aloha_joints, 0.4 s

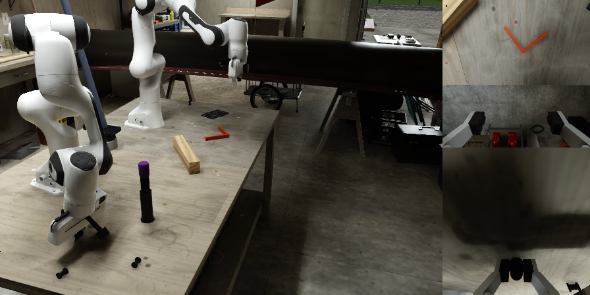R joints -42 20 -7 147 -17 26 -204, 316 -666 788, -25 3 -97, -14 -99 0, 17. L joints 4 -4 4 127 0 58 8, 569 283 1072, 0 0 -100, 0 100 0, 80. Camera 1007 -1459 1511, -26 88 -40, 96 29 2
[0.073, -0.077, 0.075, 2.213, 0.007, 1.006, 0.144, 1.00, -0.725, 0.349, -0.116, 2.559, -0.294, 0.454, -3.553, 0.21]

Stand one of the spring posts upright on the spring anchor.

[0.073, -0.077, 0.075, 2.213, 0.007, 1.006, 0.145, 1.00, -0.651, 0.259, -0.096, 2.519, -0.287, 0.559, -3.399, 0.00]
